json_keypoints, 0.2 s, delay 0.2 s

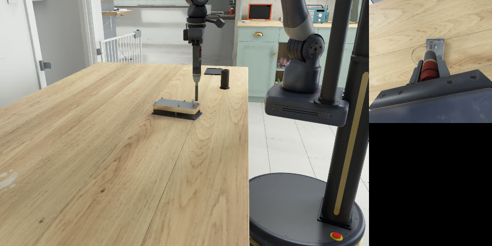R 374 348 197, 0 0 -100, -37 93 0, 31. Base. Camera -123 1369 429, 44 -82 -38, -88 -47 0
{"arm": {"points": [374.6, 347.9, 317.0, 383.6, 323.8, 197.0, 364.6, 371.4, 197.0]}, "base": [0.0, 0.0, 0.000]}

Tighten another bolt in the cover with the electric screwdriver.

{"arm": {"points": [414.3, 347.2, 336.1, 417.5, 337.7, 216.1, 410.1, 356.3, 216.1]}, "base": [0.0, -0.2, 0.000]}
